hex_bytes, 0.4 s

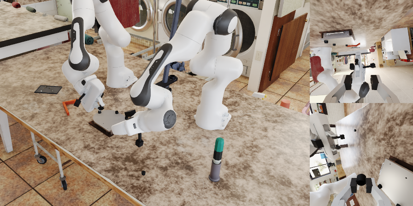R -251 757 1254, 65 53 -54, -43 85 32, 16. L -125 753 1104, -68 46 57, -68 -10 -73, 34. Camera 924, 1 51 86, 100 -2 0

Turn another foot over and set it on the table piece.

7A39307EC48E7CF7B6FE69D68586EA895B4E8B18DD
